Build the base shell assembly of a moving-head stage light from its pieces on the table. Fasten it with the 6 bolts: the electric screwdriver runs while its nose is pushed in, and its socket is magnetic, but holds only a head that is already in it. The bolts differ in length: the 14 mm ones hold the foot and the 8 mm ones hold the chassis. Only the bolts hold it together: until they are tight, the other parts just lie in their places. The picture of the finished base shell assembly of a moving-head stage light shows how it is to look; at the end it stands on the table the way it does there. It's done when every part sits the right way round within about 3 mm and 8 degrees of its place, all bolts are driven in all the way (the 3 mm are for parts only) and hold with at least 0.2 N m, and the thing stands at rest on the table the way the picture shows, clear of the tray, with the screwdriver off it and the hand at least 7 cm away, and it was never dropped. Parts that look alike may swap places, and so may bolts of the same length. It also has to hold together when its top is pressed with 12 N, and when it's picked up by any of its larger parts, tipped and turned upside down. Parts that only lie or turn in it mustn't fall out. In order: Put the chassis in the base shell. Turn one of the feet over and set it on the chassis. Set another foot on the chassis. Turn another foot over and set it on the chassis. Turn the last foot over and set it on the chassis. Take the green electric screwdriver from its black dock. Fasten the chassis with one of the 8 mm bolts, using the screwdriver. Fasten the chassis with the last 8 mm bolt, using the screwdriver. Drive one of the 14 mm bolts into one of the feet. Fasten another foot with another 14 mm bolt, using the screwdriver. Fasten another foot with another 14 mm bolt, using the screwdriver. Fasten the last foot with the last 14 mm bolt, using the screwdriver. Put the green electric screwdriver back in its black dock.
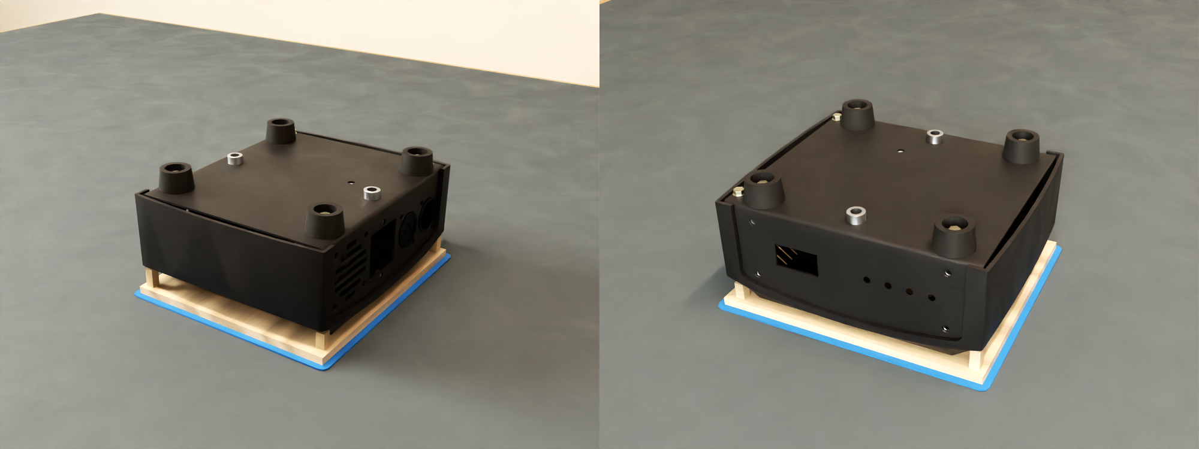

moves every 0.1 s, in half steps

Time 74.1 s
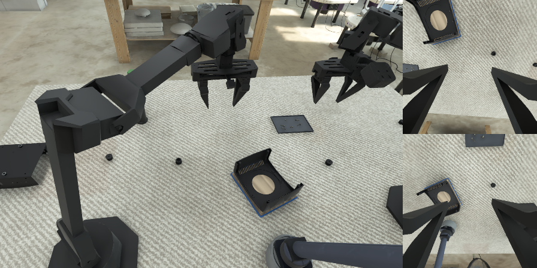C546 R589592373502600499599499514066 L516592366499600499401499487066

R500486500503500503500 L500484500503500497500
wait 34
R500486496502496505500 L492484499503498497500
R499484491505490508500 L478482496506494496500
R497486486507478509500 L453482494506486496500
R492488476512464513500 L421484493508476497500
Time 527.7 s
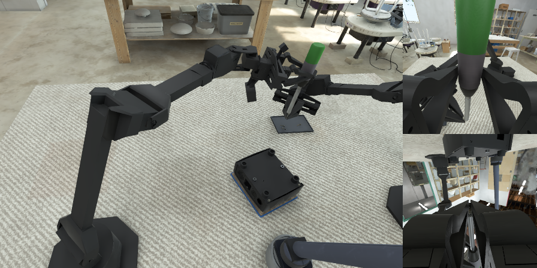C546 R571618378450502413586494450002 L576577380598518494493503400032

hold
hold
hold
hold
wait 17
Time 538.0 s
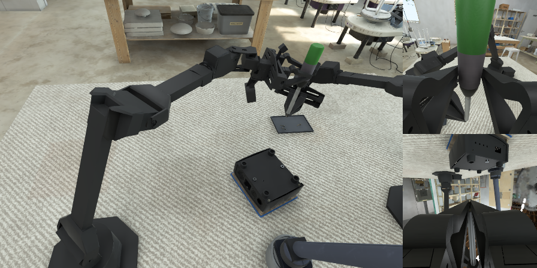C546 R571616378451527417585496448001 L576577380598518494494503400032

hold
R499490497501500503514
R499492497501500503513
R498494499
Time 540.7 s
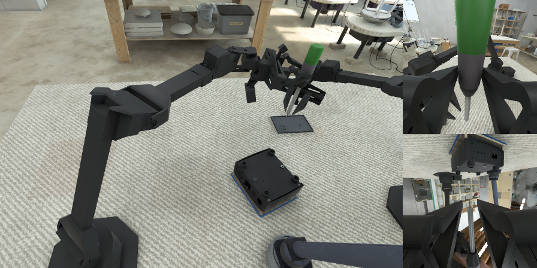C546 R574617384451527417586496448022 L576578380598518494494503400032

hold
hold
hold
hold
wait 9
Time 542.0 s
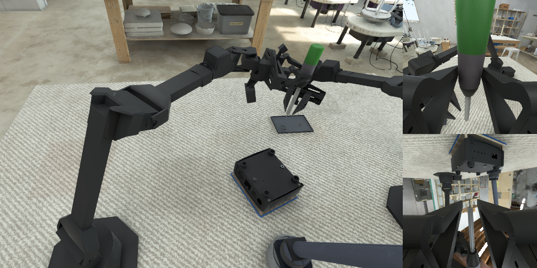C546 R574617384451527417586496448022 L576578380598518494494503400032

hold
hold
hold
hold
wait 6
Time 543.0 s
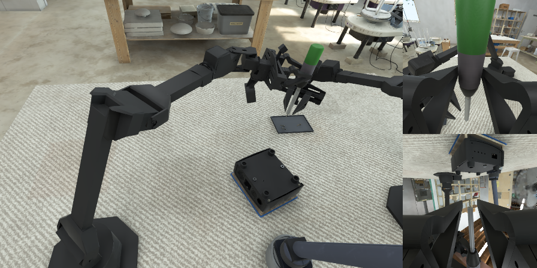C546 R574617384451527417586496448022 L576578380598518494494503400032

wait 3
R501484503507500505500 L496472494502502494500
R503478503514500508500 L492480488501506496500
R505480504527496515500 L485492477500516496500
R505486504541492522500 L477502465500524496500
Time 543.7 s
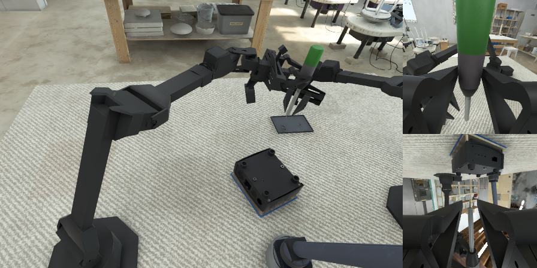C546 R574618384452529418586499449022 L576578379598518491490503401032

R506492507553486529500 L469510453500534496500
R508502512562482533500 L463516445500540496500
R511508515569476533500 L462518438498544495500
R514510518572472535500 L463520436498546495500
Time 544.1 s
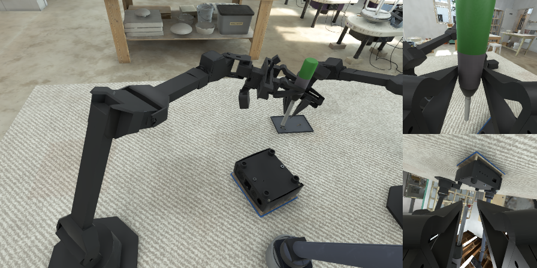C546 R576623386453545424588527462022 L571584371594519471470503405032

R516510519573468533500 L464520439498544495500
R519512522572464530500 L467520442500540496500
R523512524571460528500 L473520453500532496500
R526512527569456527500 L481520465500524496500
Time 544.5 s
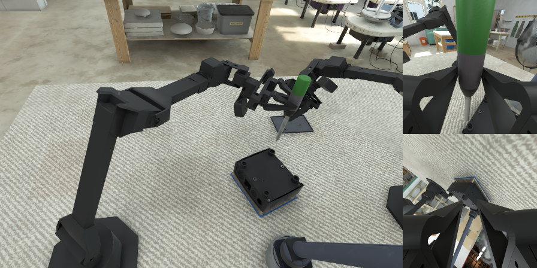C546 R580629390458564436586550495022 L566590361585518450449502414032

R529510531568452524500 L490516477
R530510533566448524500 L495508485
R529506535565446521500 L498498493
R530504538564442518500
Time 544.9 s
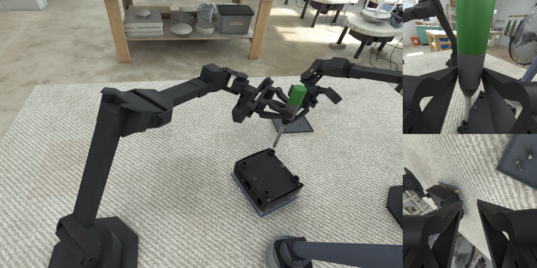C546 R585636394467579449574555537022 L564595359582517445444502417032

R530500539561442515500
R530496539558440512500
R529492537554442510500
R529490537552442510500
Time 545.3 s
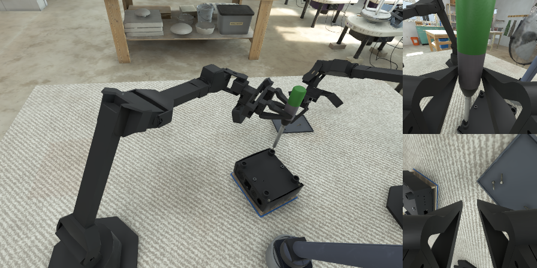C546 R590640399475589463555545571022 L564595359582518445444502417032

R529488537548442508500
R529488537545440505500
R529486535542440501500
R527486534541438499500
